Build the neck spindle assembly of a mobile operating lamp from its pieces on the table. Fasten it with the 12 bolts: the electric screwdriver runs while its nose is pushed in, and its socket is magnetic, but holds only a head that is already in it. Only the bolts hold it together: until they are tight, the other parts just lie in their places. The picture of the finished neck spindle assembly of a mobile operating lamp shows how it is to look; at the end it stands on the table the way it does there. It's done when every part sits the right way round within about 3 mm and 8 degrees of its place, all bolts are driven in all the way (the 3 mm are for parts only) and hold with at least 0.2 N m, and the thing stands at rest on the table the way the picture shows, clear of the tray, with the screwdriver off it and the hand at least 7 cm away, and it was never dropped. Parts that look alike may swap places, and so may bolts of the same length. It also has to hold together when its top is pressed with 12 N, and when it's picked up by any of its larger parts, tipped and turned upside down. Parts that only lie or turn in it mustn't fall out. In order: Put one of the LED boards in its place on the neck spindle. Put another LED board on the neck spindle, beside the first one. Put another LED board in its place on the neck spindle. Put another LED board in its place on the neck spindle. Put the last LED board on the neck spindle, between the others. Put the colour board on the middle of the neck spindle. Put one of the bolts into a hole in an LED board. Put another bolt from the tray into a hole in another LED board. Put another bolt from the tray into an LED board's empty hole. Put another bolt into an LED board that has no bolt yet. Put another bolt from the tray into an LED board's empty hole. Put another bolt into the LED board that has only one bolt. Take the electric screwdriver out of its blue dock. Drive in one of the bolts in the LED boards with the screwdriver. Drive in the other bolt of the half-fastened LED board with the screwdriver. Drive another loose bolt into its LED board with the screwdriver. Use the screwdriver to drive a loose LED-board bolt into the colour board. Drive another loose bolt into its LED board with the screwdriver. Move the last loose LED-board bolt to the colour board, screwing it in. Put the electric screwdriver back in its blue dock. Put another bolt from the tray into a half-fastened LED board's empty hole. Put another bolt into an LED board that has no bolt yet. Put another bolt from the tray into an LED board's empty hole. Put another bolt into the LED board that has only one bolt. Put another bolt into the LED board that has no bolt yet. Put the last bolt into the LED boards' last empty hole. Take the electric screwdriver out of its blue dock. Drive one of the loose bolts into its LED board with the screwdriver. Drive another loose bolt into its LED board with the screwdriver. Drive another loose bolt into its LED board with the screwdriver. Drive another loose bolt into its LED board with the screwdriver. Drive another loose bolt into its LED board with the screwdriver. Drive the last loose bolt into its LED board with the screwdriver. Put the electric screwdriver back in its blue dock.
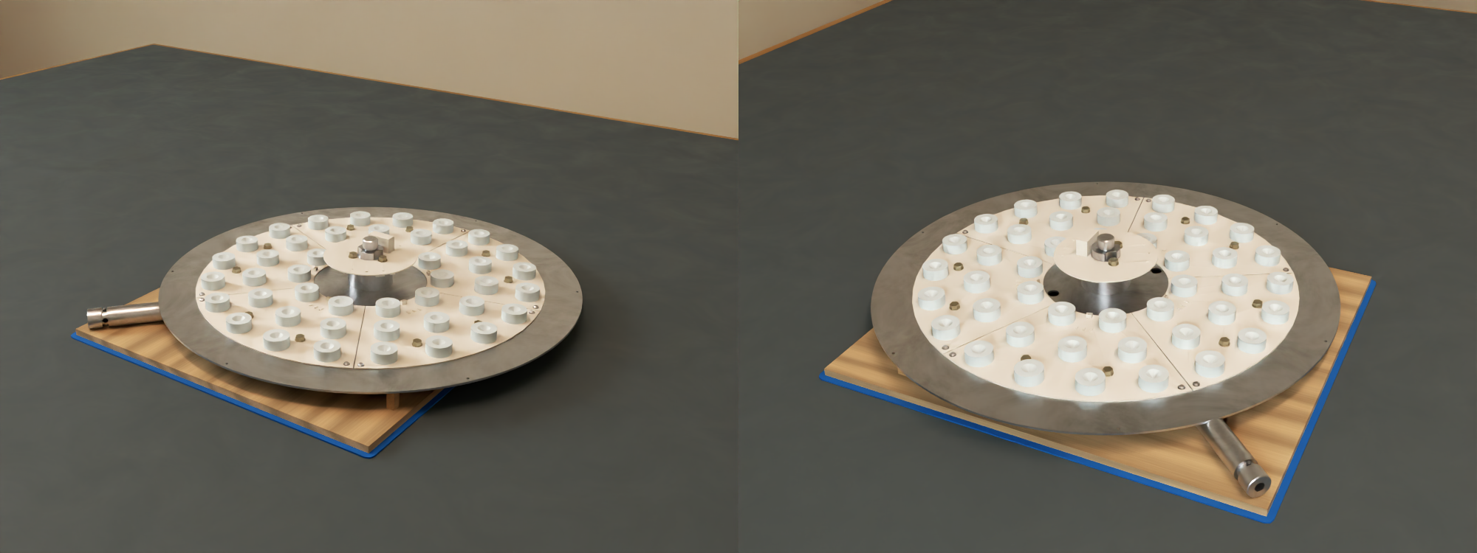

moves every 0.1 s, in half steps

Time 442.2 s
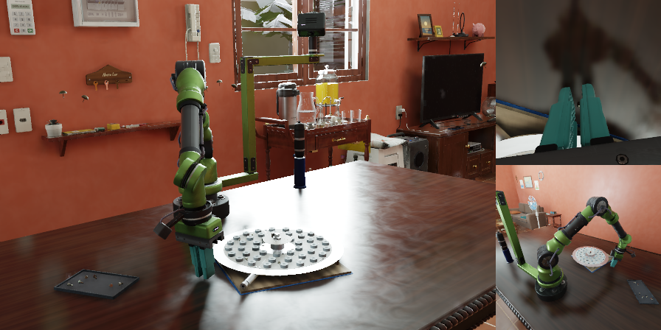C513 R472619507508599510419501558011e464514562

R500504500
hold
R500502500
R500502500500500500489
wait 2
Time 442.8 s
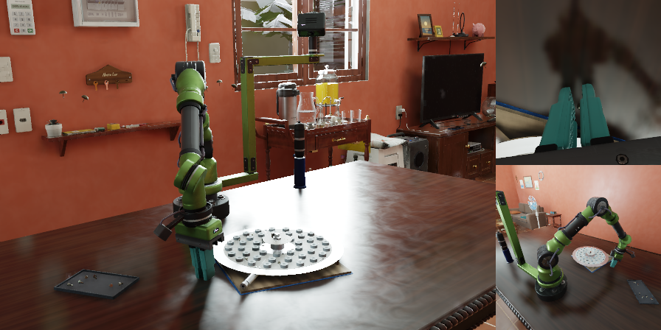C513 R472619507508599510419501558011e464514562

hold
hold
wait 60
R501500498
R501488498500500500500
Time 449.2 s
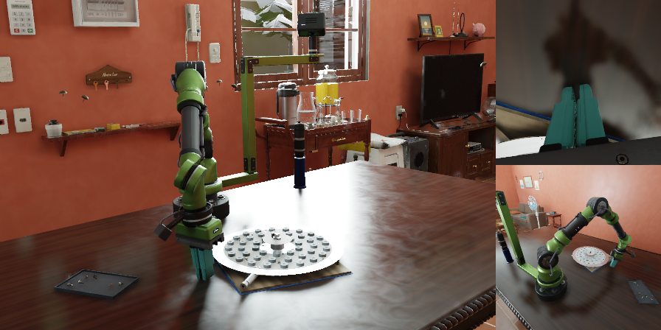C513 R473619506508599510419500558006e464514562

R502472501499500504500
R502462504496500515500
R503460510496498525500
R504464514494496531500
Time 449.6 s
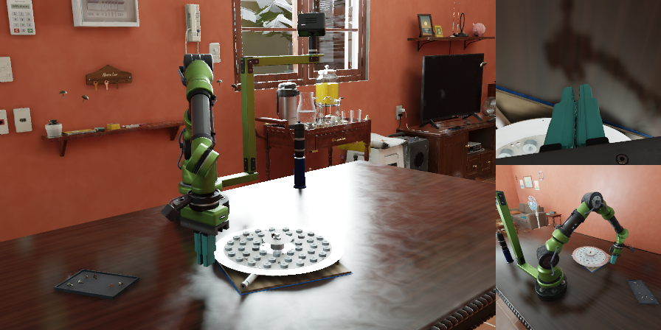C513 R473611508495600507419492557006e469510566

R503470515493496535500
R505476517490498535500
R509478517488498534500
R512480517484496533500
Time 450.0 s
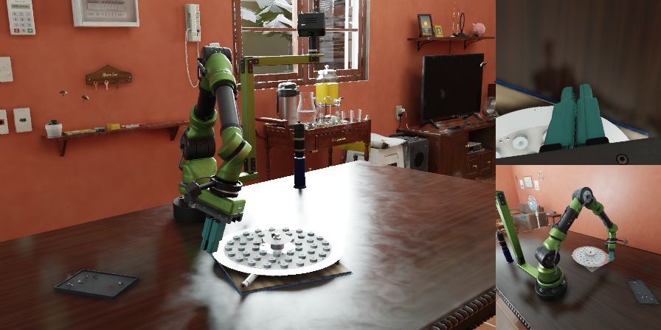C513 R475606512469595498422475557006e479506573

R512482517482496532500
R514484518481494531500
R512486520479494530500
R514488518475494526500
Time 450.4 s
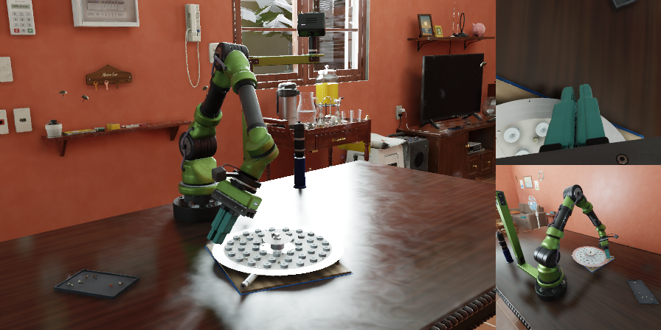C513 R477602516449584482426467558006e489504582

R515488517473492522500
R516488518471492518500
R518492519468490515500
R518496519466490511500
